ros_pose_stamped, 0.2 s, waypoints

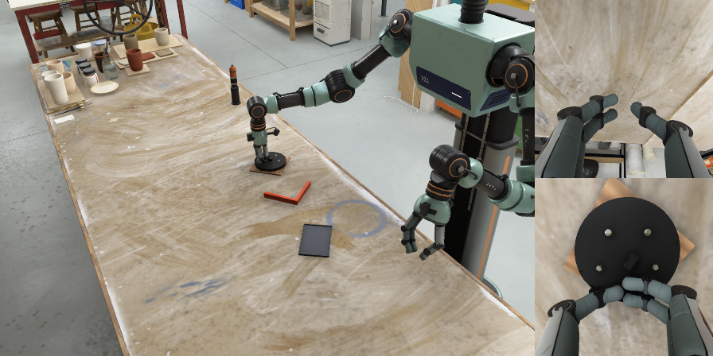R 523 -507 25, 0 0 -100, 14 99 0, 0, tips 0 -9 129, 12 7 130, -12 6 130. L 500 359 226, 36 10 -93, -18 98 4, 17, tips 0 18 146, 12 -16 146, -12 -16 146. Base. Camera 1208 1043 1108, -34 -75 -57, -89 45 -6
right_pose: {position: {x: 0.5226, y: -0.5068, z: 0.0252}, orientation: {x: 0.071, y: 0.997, z: 0.000, w: 0.002}}
right_gripper: {position: 0.0000}
right_thumb: {thumb_x: 0.0000, thumb_y: -0.0092, thumb_z: 0.1295}
right_index: {index_x: 0.0115, index_y: 0.0066, index_z: 0.1304}
right_middle: {middle_x: -0.0115, middle_y: 0.0062, middle_z: 0.1303}
left_pose: {position: {x: 0.5001, y: 0.3593, z: 0.2263}, orientation: {x: -0.087, y: 0.978, z: 0.036, w: 0.185}}
left_gripper: {position: 0.0170}
left_thumb: {thumb_x: 0.0000, thumb_y: 0.0181, thumb_z: 0.1459}
left_index: {index_x: 0.0115, index_y: -0.0160, index_z: 0.1462}
left_middle: {middle_x: -0.0115, middle_y: -0.0161, middle_z: 0.1464}
base: {forward: 0.0000, left: 0.0000, turn_left: 0.000}

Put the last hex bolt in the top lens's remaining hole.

right_pose: {position: {x: 0.5226, y: -0.5069, z: 0.0229}, orientation: {x: 0.071, y: 0.997, z: 0.001, w: 0.002}}
right_gripper: {position: 0.0002}
right_thumb: {thumb_x: 0.0000, thumb_y: -0.0086, thumb_z: 0.1293}
right_index: {index_x: 0.0115, index_y: 0.0056, index_z: 0.1301}
right_middle: {middle_x: -0.0115, middle_y: 0.0061, middle_z: 0.1303}
left_pose: {position: {x: 0.5004, y: 0.3595, z: 0.2261}, orientation: {x: -0.087, y: 0.978, z: 0.036, w: 0.185}}
left_gripper: {position: 0.0171}
left_thumb: {thumb_x: 0.0000, thumb_y: 0.0178, thumb_z: 0.1458}
left_index: {index_x: 0.0115, index_y: -0.0152, index_z: 0.1461}
left_middle: {middle_x: -0.0115, middle_y: -0.0162, middle_z: 0.1463}
base: {forward: 0.0000, left: 0.0001, turn_left: 0.000}
